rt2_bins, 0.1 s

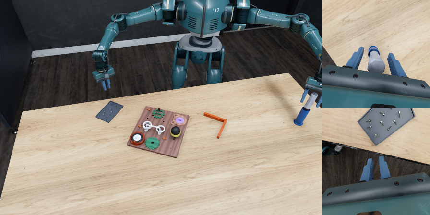R 512 -512 104, 2 2 -100, 74 -67 0, 16. L 533 577 164, 32 -11 -94, -32 -95 0, 62. Base. Camera 1534 -17 1044, -69 -12 -72, -16 99 -1

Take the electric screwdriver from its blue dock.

0 128 128 128 128 128 128 217 128 128 126 128 128 128 112 128 128 128
